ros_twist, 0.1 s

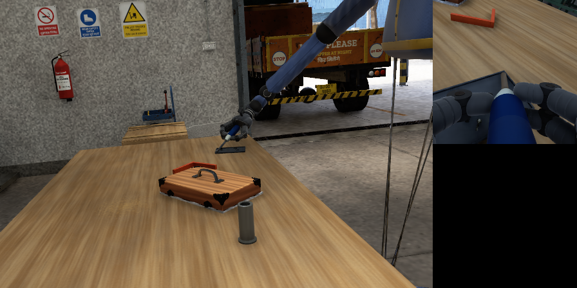R 793 -538 815, 52 70 -49, 84 -52 15, 20, tips 0 -22 157, 15 18 159, -15 21 160. Base. Camera 542 1303 1222, 16 -96 -23, -99 -15 -8

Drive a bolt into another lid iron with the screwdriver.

twist: {linear: {x: 0.000, y: -0.004, z: 0.003}, angular: {x: 0.00, y: 0.00, z: 0.00}}
gripper: {position: 0.005}
thumb: {thumb_x: 0.000, thumb_y: 0.000, thumb_z: 0.000}
index: {index_x: 0.000, index_y: 0.000, index_z: 0.000}
middle: {middle_x: 0.000, middle_y: 0.000, middle_z: 0.000}
cmd_vel: {linear: {x: 0.000, y: 0.000}, angular: {z: 0.00}}
